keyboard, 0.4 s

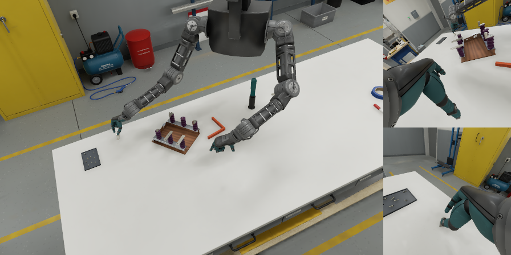R -579 1279 1247, -26 91 -32, -78 0 63, 9, tips 15 29 124, 16 63 125, 7 44 65, -10 42 59. L 62 1181 977, -3 100 9, 100 4 -6, 71, tips 15 12 123, 16 -104 124, 6 -43 74, -10 -40 66. Base. Camera 1340, -6 71 70, 100 8 0

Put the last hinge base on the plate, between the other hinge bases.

R> d1 f3 w1 z7 thumb 0 2 1 index 0 2 0 middle -1 -1 5 ring 0 -1 4 L> x1
